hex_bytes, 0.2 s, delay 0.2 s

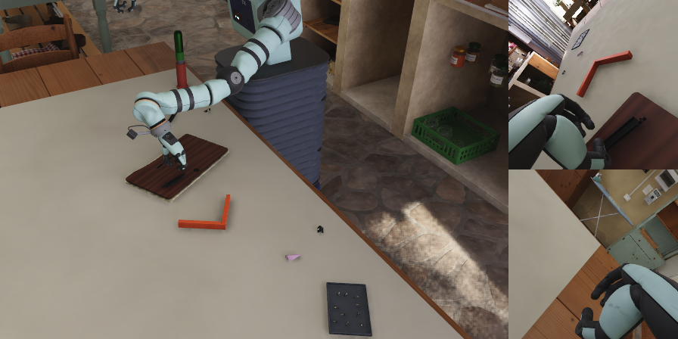R -495 724 2005, 0 100 1, -88 1 -48, 7, tips 15 25 91, 15 54 92, 5 36 62. L -236 946 1288, 0 100 2, -84 -1 54, 8, tips 15 -25 89, 15 -54 90, 5 -36 61. Base. Camera 1003, 0 59 80, 100 0 0

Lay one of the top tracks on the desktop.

800800800800800800E8A8008008008008008008008008008217F47FC7DD82885FDA1800800800800800800800800800800800800
